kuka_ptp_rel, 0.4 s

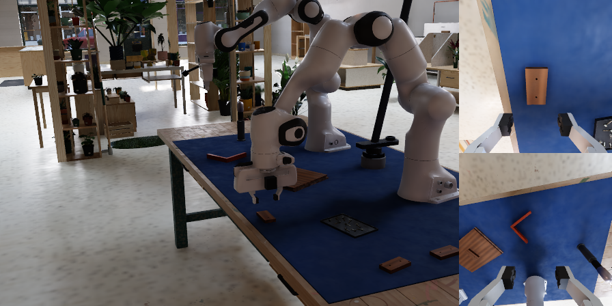R joints 0 -1 -10 120 0 61 0, 591 -454 330, 0 0 -100, -17 -99 0, 50. L joints 12 29 -11 121 10 31 83, 635 349 72, -1 0 -100, -100 1 1, 56. Camera 1180 1678 610, -30 -92 -26, -95 32 -3

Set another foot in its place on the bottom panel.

L: PTP_REL {A1 -0.02, A2 0.92, A3 0.27, A4 -0.20, A5 0.27, A6 -0.72, A7 0.00}
